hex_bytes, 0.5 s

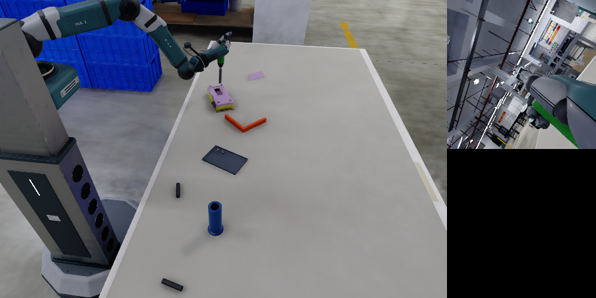R 5 515 1338, 30 -31 90, 94 -9 -34, 0, tips 68 94 80, 22 40 74, 5 38 72. Base. Camera 1551, 0 66 75, 100 0 0

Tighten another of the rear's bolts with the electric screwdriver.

7FB7E18187FD80E801FFF800800800800800800800800800800800800
